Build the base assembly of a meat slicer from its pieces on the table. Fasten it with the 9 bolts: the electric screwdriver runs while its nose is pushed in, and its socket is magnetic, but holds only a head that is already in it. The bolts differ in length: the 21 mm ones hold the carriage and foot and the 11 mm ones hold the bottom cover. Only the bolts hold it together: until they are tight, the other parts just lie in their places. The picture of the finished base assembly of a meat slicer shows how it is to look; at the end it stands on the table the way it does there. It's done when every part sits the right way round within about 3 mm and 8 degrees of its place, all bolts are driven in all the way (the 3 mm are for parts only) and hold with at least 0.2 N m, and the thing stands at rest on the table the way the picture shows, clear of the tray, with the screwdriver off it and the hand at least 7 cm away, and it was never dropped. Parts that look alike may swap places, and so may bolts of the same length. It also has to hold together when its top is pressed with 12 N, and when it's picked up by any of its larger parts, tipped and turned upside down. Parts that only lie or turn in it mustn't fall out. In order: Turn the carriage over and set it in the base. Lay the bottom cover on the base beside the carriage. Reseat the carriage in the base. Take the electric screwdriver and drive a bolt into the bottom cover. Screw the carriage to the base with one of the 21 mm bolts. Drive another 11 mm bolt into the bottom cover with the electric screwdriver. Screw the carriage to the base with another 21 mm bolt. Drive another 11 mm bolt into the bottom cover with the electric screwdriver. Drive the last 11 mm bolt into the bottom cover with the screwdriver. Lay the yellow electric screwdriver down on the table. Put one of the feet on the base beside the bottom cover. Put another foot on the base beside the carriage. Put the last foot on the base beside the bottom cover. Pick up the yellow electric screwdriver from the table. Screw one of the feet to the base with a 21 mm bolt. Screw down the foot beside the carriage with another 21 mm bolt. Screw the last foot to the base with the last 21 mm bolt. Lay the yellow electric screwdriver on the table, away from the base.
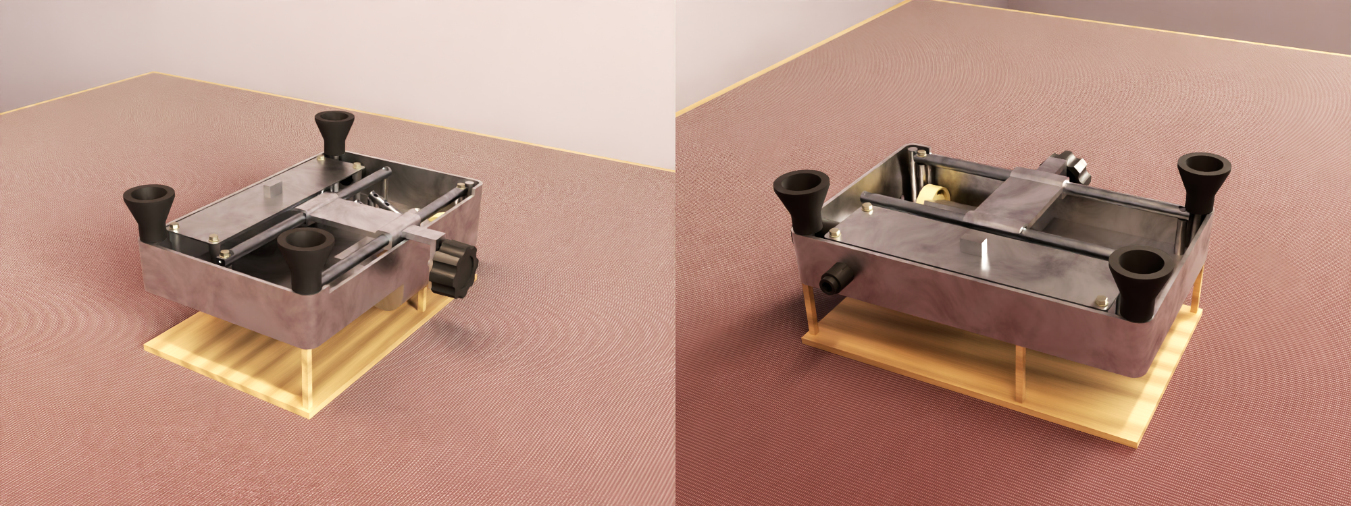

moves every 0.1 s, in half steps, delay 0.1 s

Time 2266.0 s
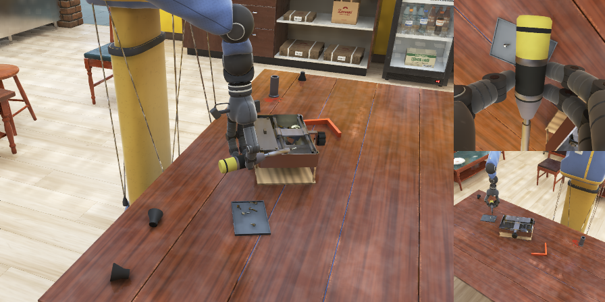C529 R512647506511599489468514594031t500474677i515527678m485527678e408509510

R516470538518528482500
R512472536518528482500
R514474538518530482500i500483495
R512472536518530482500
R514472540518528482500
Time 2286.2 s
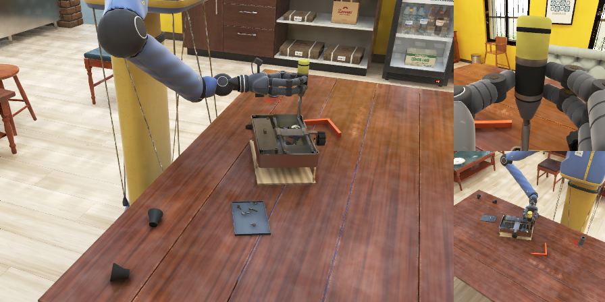C529 R562628605600496506506499400030t500473677i515527678m485527678e434568525

hold
hold
hold
hold
hold
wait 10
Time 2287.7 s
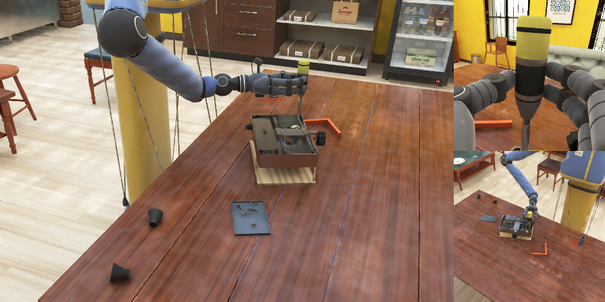C529 R562628605600496506506499400030t500474677i515527678m485527678e434568525

hold
hold
Ri500483494
hold
hold
Rt500521492
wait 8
R500504502
R500510504
R498508504
hold
hold
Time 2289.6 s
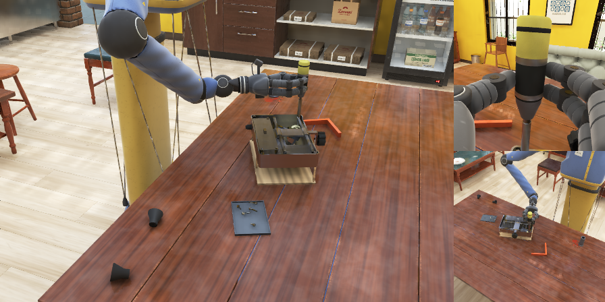C529 R562629605600496506506499400030t500474677i515527678m485527678e434569525

hold
hold
hold
hold
hold
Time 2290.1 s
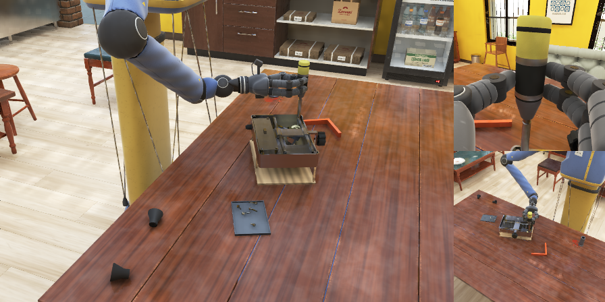C529 R562629605600496506506499400030t500474677i515527678m485527678e434569525

hold
hold
R498498502
R498494502
hold
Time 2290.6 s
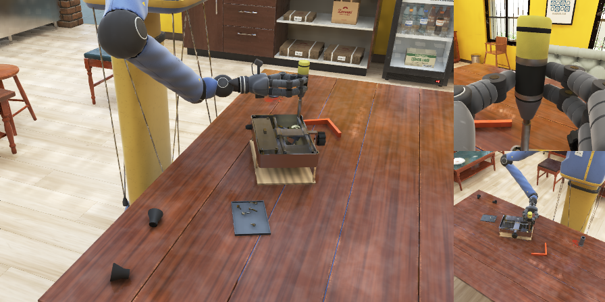C529 R562629605600496506506499400030t500474677i515527678m485527678e434569525

R498498504
hold
hold
hold
hold
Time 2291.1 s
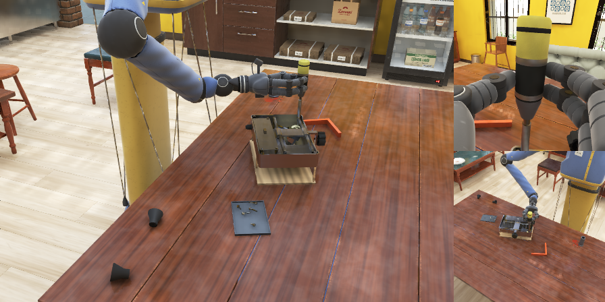C529 R562629605600496506506499400030t500474677i515527678m485527678e434568525

hold
hold
hold
hold
hold
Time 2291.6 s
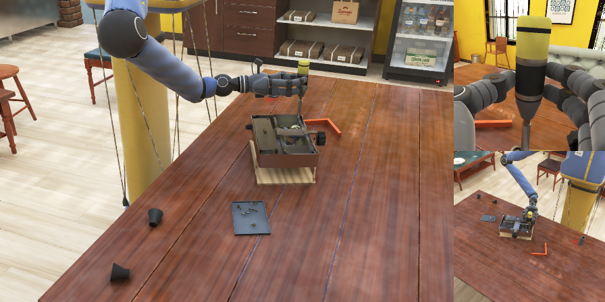C529 R562629605600496506506499400030t500474677i515527678m485527678e434568525

hold
hold
hold
hold
hold
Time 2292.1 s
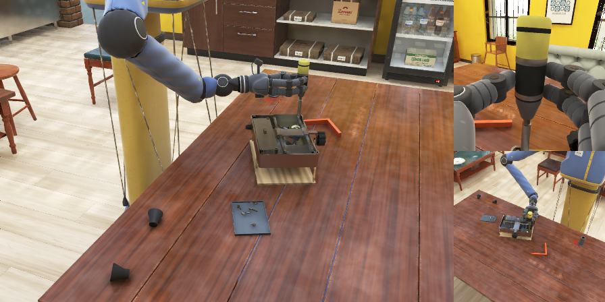C529 R562629605600496506506499400030t500474677i515527678m485527678e434568525

R498500502
R498502502
hold
hold
hold
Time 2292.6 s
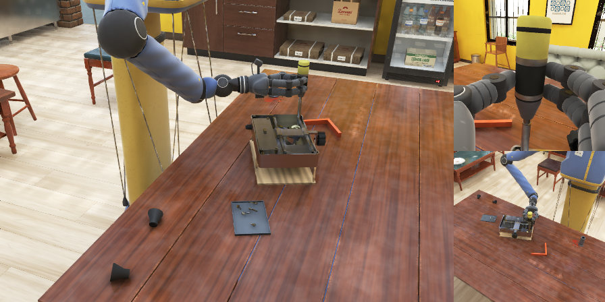C529 R562629605600496506506499400030t500474677i515527678m485527678e434569525

R498502504
hold
R500502502
hold
R498502502
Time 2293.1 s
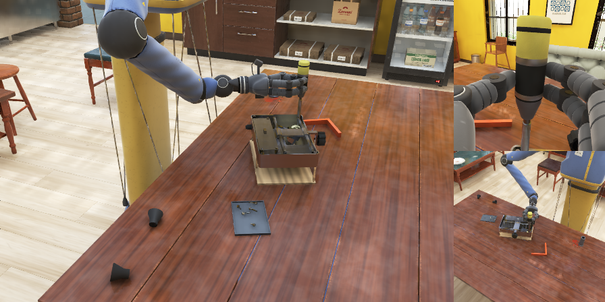C529 R562630605600496506506499400030t500474677i515527678m485527678e434569525

hold
hold
R498502502
hold
hold
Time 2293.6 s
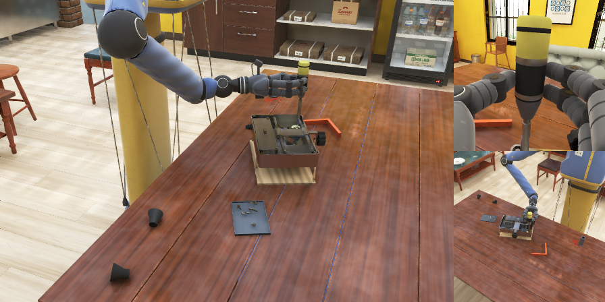C529 R562630605600496506506499400030t500474677i515527678m485527678e434569525

R498502502
hold
hold
R498502504
hold
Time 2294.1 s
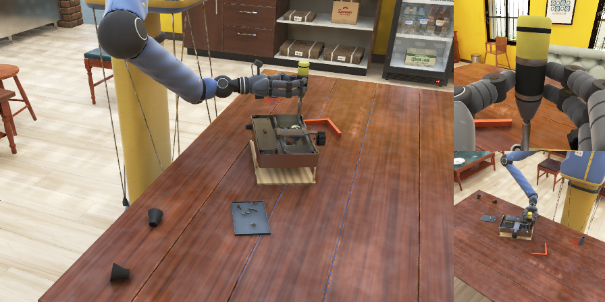C529 R562630605600496506506499400030t500474677i515527678m485527678e434569525

R498502502
hold
R498502502
hold
R498504502
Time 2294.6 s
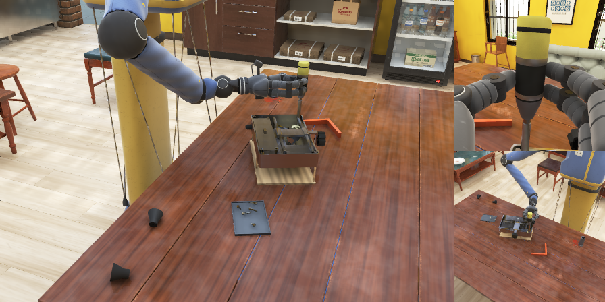C529 R562630605600496506506499400030t500474677i515527678m485527678e434569525

hold
hold
hold
hold
hold
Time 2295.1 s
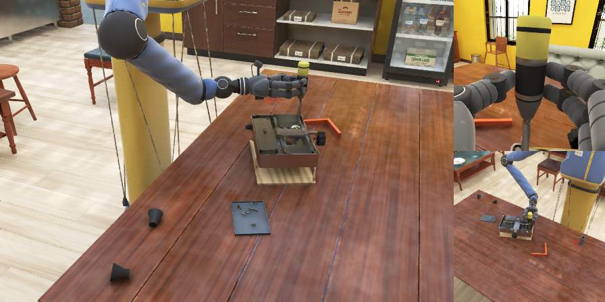C529 R562631605600496506506499400030t500474677i515527678m485527678e434569526

hold
R500502502
Ri500482494m500482494
R498504500t500518494i500480493
Rt500520493i500481494
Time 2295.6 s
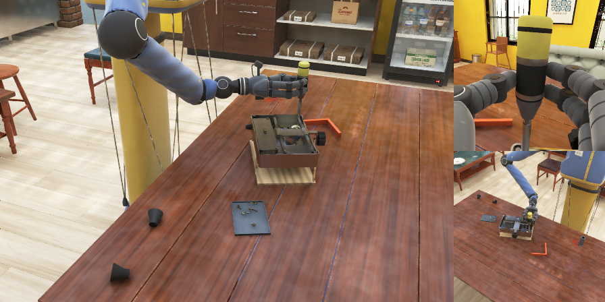C529 R562631605600496506506500400030t500474676i515528678m485527678e434569526

R498502502
Ri500482494
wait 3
R498504502
hold
R498502502
